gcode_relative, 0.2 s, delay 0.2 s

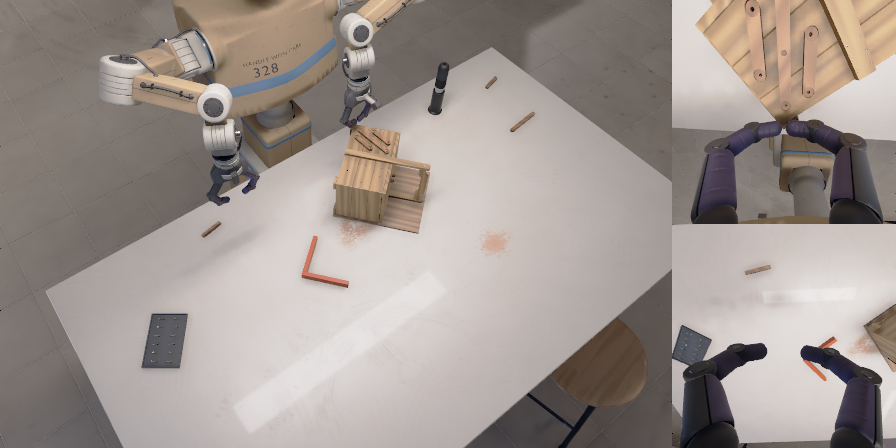R 375 -333 991, 0 1 -100, 8 100 1, 35, tips 0 -26 131, 0 25 131. L 314 101 942, 2 0 -100, 12 -99 0, 4, tips 0 10 130, 0 -10 130. Base. Camera 1191 -621 2135, -44 33 -84, 59 81 0

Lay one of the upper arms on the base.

T1 G91 G1 X-21.0 Y-10.7 Z-31.8 A0.0 B0.1 C19.3 S35.8
T2 G91 G1 X10.8 Y34.6 Z20.0 A-0.3 B0.4 C6.7 S21.8
